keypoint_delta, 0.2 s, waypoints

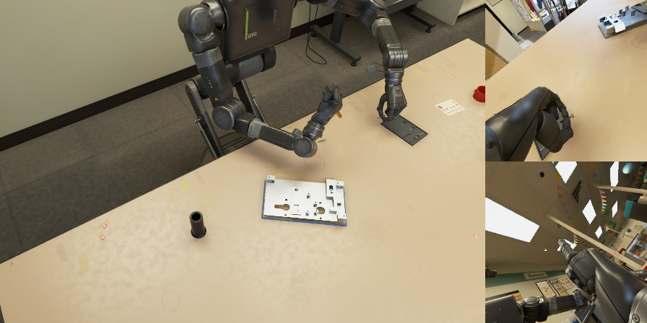R 267 797 1001, -11 -48 87, 84 -51 -18, 0, tips 68 94 79, 21 44 82, 5 38 78, -11 33 73, -28 43 76. L 525 1017 1063, -17 99 1, -28 -6 96, 0, tips 18 -38 106, 19 -52 108, 6 -44 69, -10 -41 62, -22 -40 56. Base. Camera 1057, 0 77 64, 100 0 0

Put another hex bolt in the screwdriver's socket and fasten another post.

R496502501517491499517492496t497501501i500499494m500501494r500500494l500500498 L484497495464492491465492491t500498499i501502498m501500500r500500500l501500500 B500500500
